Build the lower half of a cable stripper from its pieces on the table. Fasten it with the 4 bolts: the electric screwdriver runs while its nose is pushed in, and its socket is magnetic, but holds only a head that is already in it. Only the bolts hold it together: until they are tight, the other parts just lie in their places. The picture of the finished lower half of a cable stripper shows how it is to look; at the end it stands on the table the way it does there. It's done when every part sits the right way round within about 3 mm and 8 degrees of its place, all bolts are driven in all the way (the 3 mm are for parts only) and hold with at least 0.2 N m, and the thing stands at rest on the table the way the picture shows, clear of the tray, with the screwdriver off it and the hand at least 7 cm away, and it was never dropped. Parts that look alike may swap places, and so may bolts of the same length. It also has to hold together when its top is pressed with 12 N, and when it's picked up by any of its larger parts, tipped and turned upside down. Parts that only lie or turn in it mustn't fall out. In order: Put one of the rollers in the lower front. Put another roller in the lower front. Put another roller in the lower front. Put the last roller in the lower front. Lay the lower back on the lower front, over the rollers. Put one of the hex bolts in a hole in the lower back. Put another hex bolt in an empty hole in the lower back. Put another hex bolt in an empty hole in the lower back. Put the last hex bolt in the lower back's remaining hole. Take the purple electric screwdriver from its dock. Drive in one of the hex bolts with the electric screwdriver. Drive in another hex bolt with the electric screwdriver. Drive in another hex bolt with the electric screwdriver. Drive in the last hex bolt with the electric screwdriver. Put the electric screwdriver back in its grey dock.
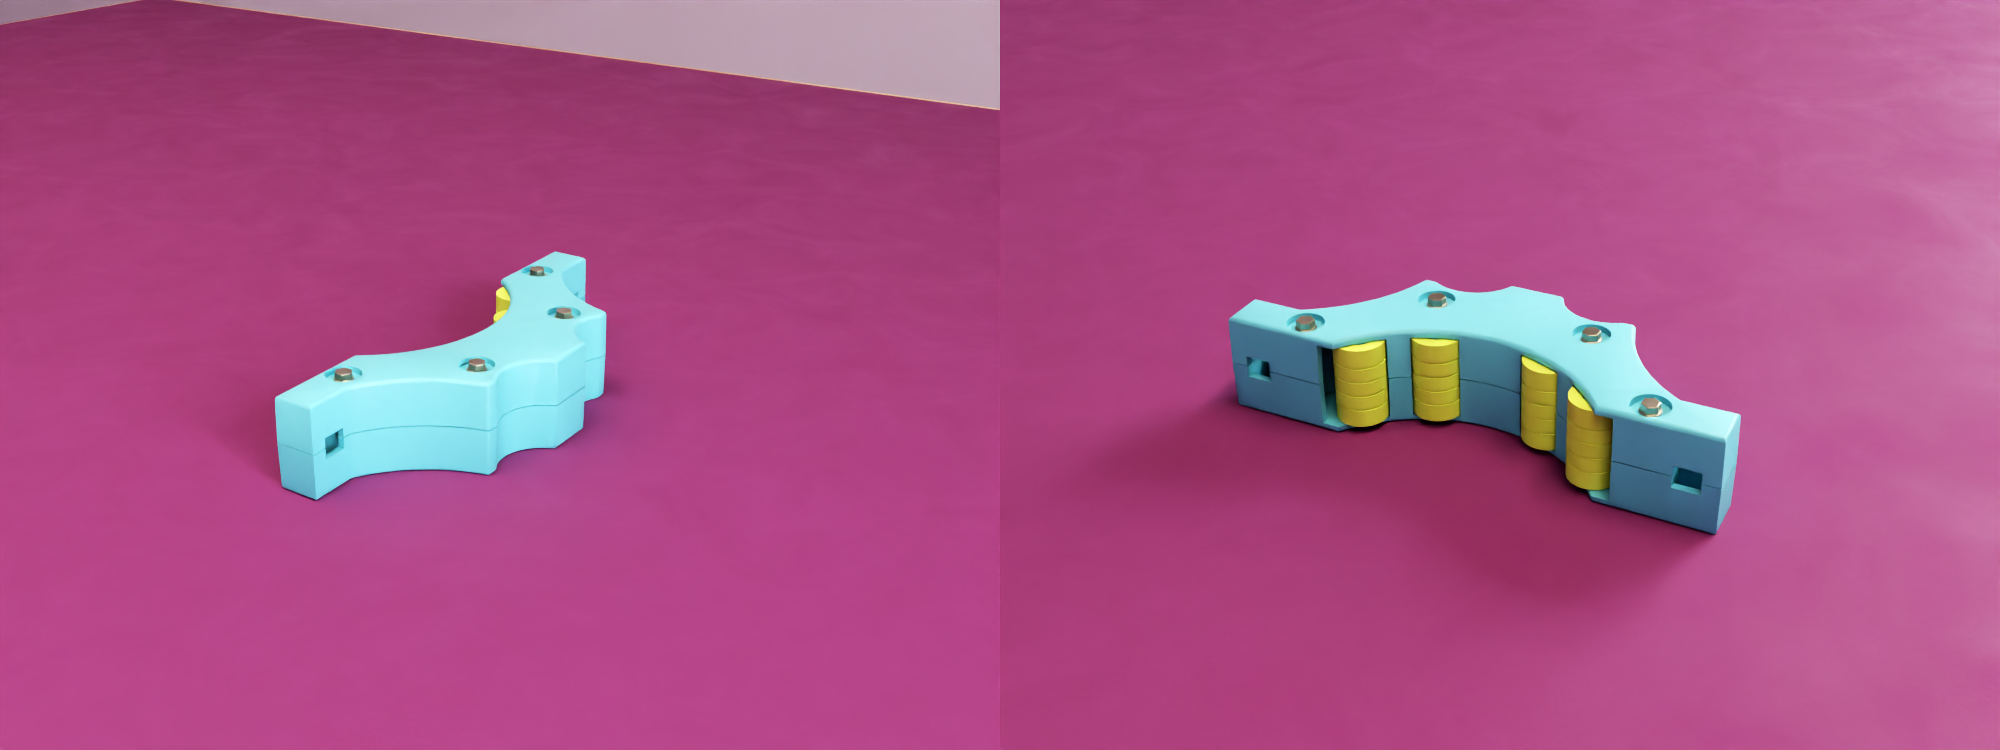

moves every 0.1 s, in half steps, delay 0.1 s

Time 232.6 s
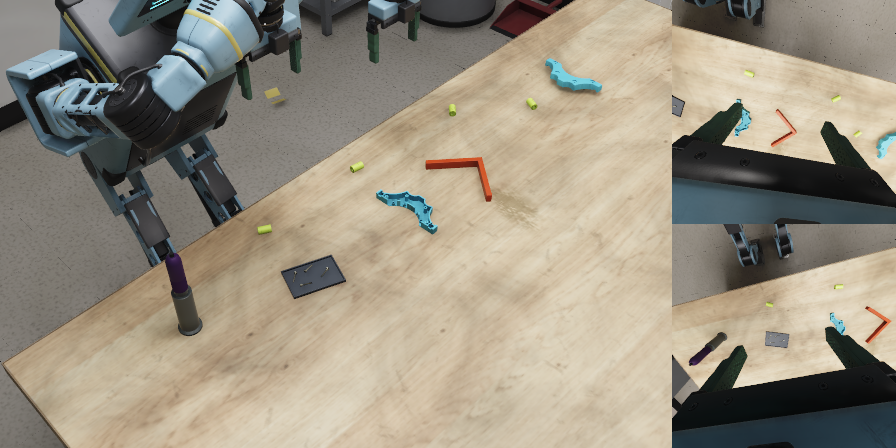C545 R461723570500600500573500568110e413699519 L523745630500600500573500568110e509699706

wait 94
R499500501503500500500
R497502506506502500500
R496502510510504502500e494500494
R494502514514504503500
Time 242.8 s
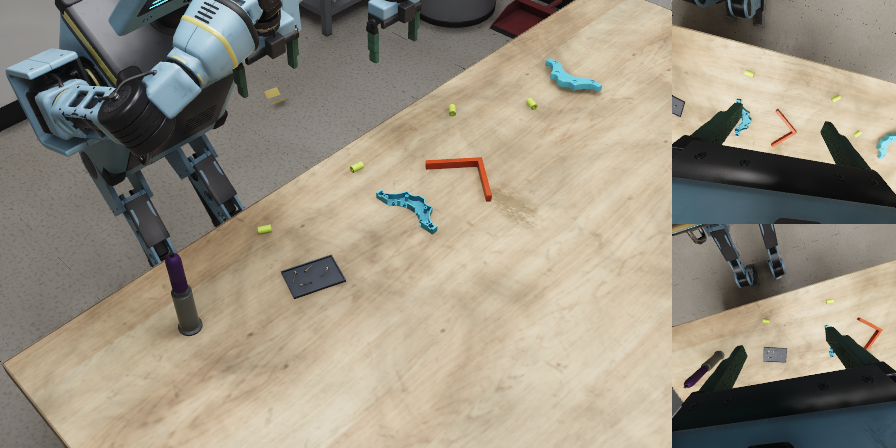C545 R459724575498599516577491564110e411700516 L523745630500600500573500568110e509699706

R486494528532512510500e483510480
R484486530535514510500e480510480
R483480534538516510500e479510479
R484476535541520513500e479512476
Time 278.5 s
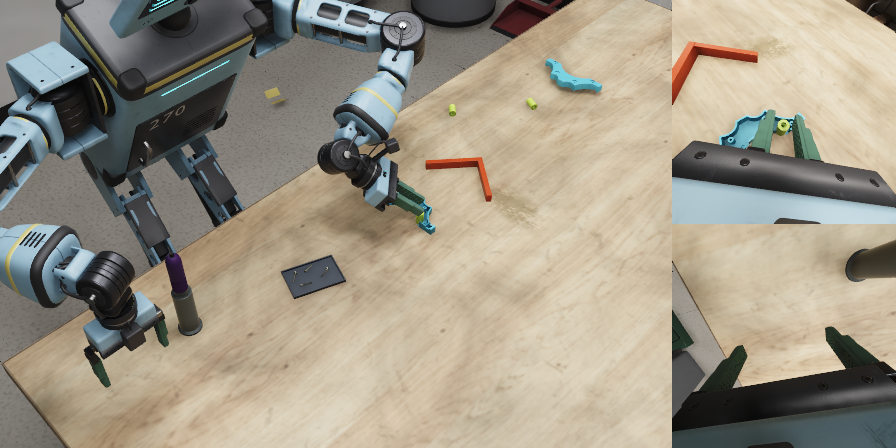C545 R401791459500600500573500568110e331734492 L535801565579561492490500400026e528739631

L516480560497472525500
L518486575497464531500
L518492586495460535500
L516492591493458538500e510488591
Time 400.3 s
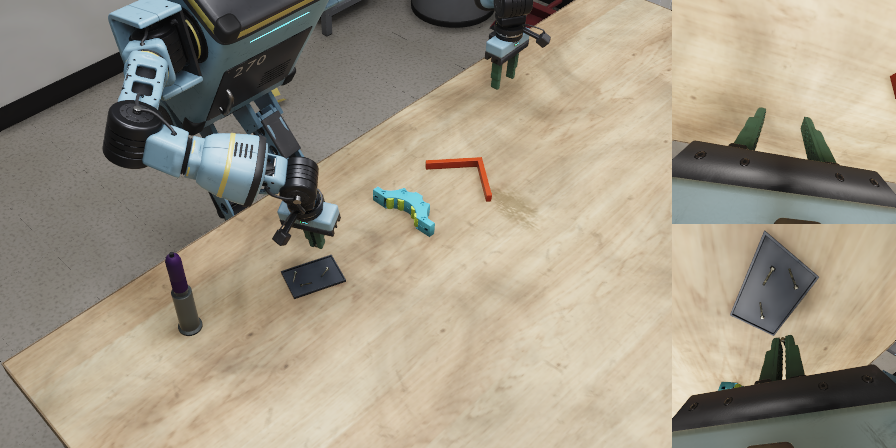C545 R482799541507599515403503526006e406720535 L592790661500600500429500429050e567741734

R557484558460444505500e590458523
R560484559459444498500
R560486559459444495500
R565486560459444490500
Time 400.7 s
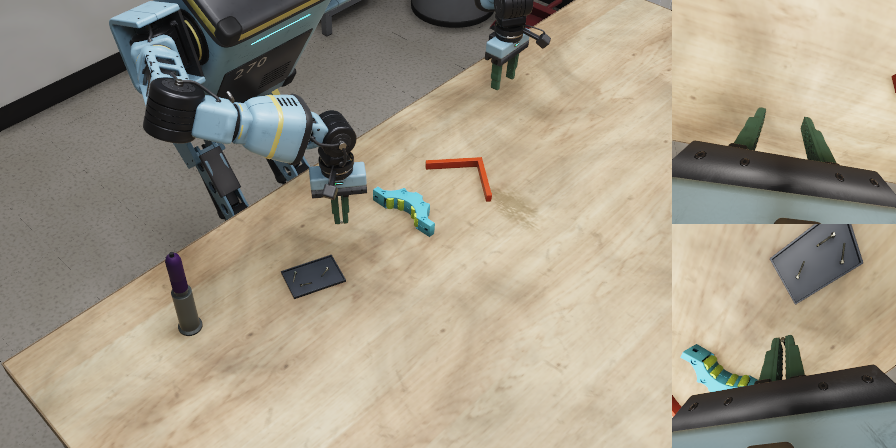C545 R494797553504599489401503488006e420714539 L592791661500600500429500429050e568742734

R565492560461442486500e570472537
R565496563463442483500
R567500566465444478500
R566504564471448476500
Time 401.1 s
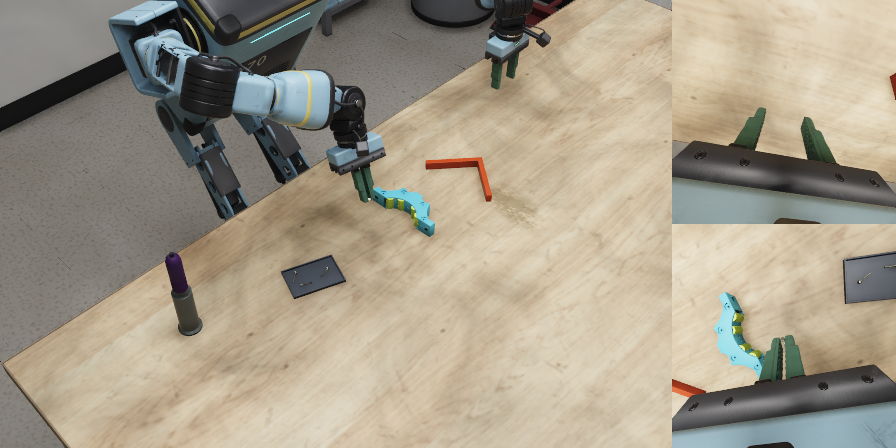C545 R510795568528589465419503441006e439708549 L592791661500600500429500429050e567742734

R560504561476452476500
R552508553480460480500
R543510544485468484500e535514522
R532510530490480487500
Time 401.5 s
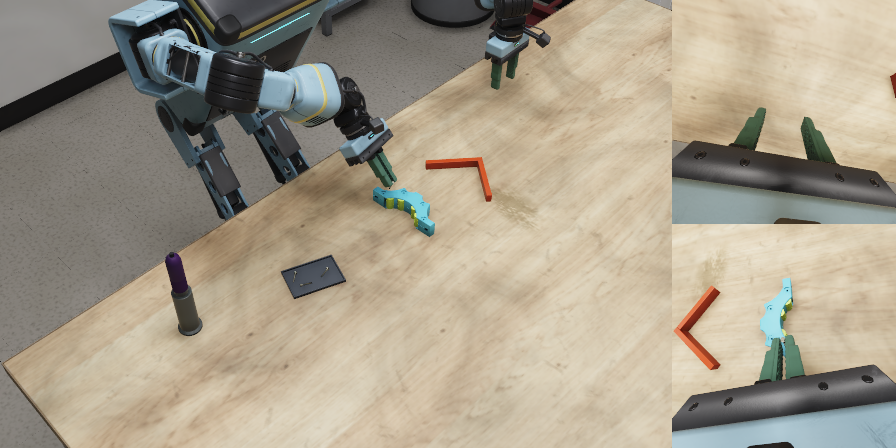C545 R522797580552577464442502419006e448711554 L592791661500600500429500429050e567741734

R520508517496488493500
R508506506
hold
R500500500
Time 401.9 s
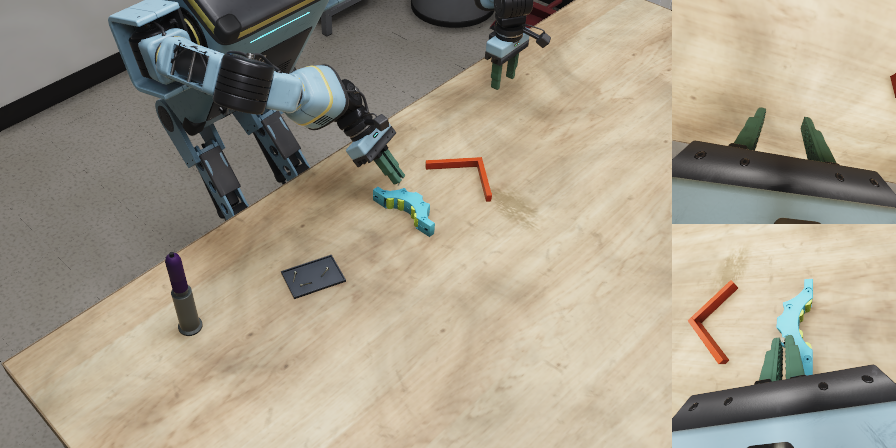C545 R524798582557575466446502416006e450712555 L592791661500600500429500429050e567741734

R500500500499500499500
hold
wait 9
R499500499501500501500
R499500496504500504500
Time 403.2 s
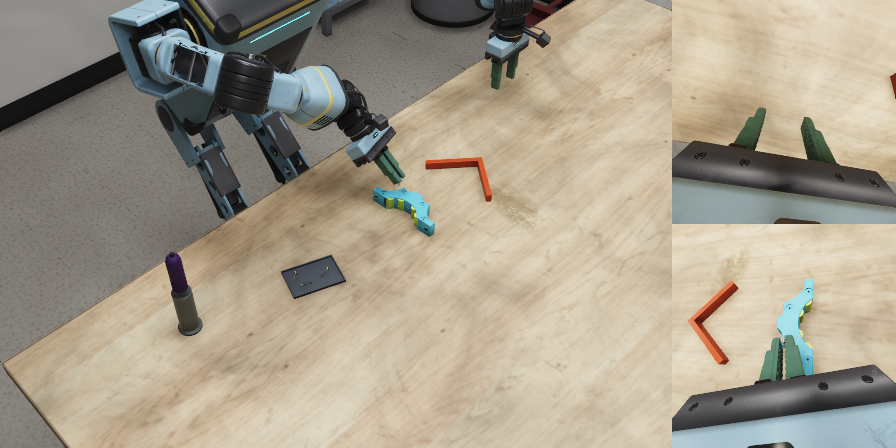C545 R524798582557574465446502416006e450712555 L592791661500600500429500429050e567741734

R501502493504500507500
R504502493504500507500
R506502494504500507500
R509502494503500506500
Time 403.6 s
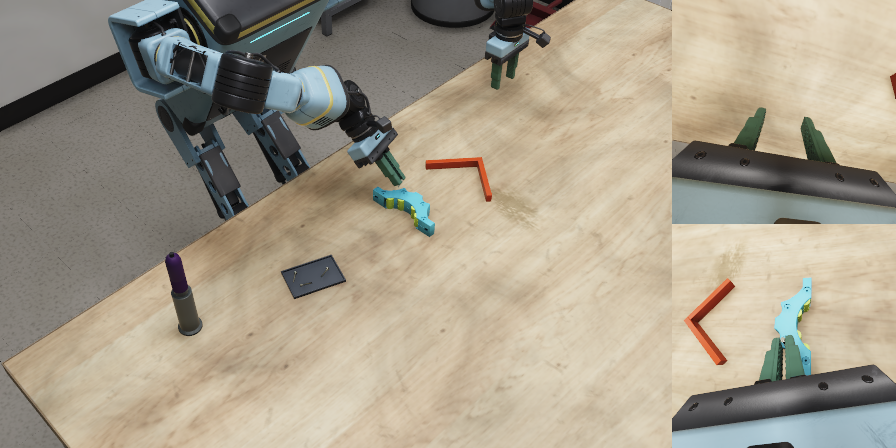C545 R525798581553578468446502416006e450711555 L592791661500600500429500429050e567741734

R509504497501500504500
R509506497
R507506496501500501500
R506506497
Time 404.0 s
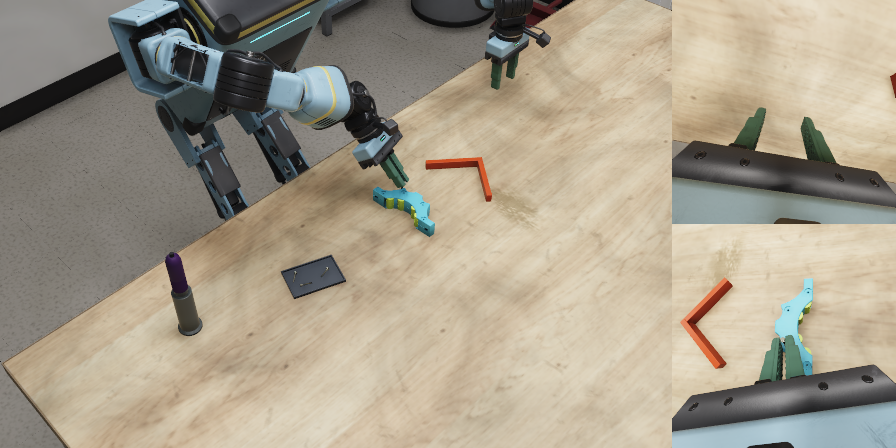C545 R527799580551580469446502416006e451712555 L592791661500600500429500429050e567741734

R503504497
R501504499
hold
R500504500
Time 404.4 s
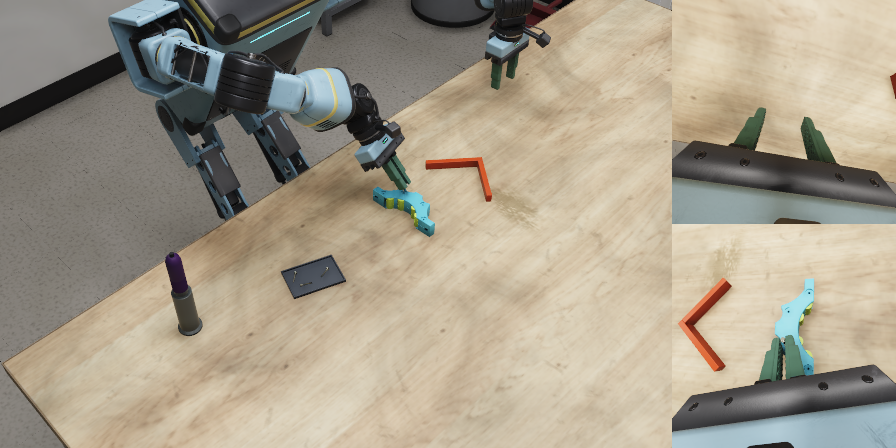C545 R527800579551580469446502416006e451713555 L592791661500600500429500429050e567741734

R500504500
R500504500
R500504500
R500504500
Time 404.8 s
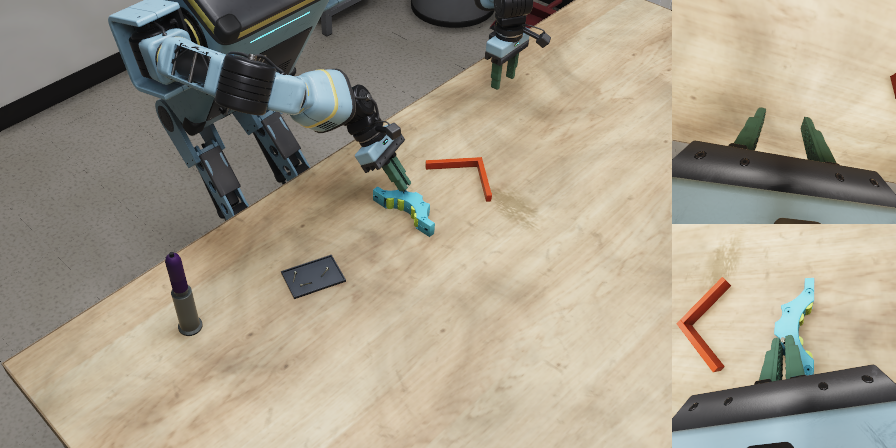C545 R527801579551580469446502416006e451713555 L592791661500600500429500429050e567741734

hold
R500500500
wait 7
R499500499
R499500496
R500500497
